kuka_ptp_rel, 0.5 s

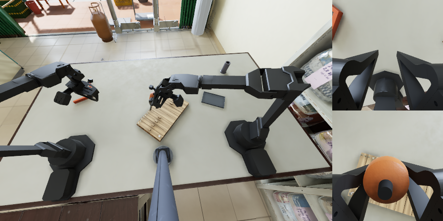R joints 67 17 89 -1 42 1, 269 30 143, 21 49 -85, 92 -39 0, 38. L joints 28 -14 120 0 74 -1, 302 342 149, 1 0 -100, -48 -88 -1, 34. Head -6 60. Camera -94 -7 652, 50 -5 -87, -10 -100 0

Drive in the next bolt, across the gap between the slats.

R: PTP_REL {A1 -0.21, A2 11.02, A3 -20.95, A4 0.40, A5 20.98, A6 -0.29}
R: GRIP(33.1)
L: GRIP(33.4)
